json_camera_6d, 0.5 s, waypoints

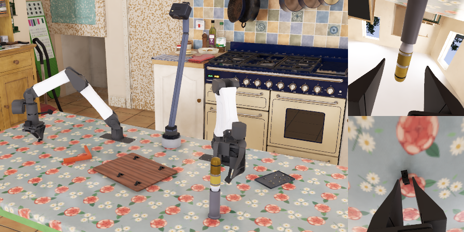R -712 109 2252, 0 96 29, 95 9 -29, 24. L 181 217 1573, -45 32 -83, 89 14 -42, 75. Camera 1600, -1 -95 -32
{"right": {"position": [-0.712, 0.109, 2.252], "rotation": [0.300, -0.279, 0.912, 0.954, 0.090, -0.286], "gripper": 0.024}, "left": {"position": [0.181, 0.217, 1.573], "rotation": [0.016, 0.935, 0.355, 0.895, 0.145, -0.423], "gripper": 0.075}}

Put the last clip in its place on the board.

{"right": {"position": [-0.712, 0.119, 2.253], "rotation": [0.300, -0.279, 0.912, 0.954, 0.090, -0.286], "gripper": 0.023}, "left": {"position": [0.181, 0.217, 1.572], "rotation": [0.014, 0.932, 0.361, 0.894, 0.150, -0.422], "gripper": 0.075}}
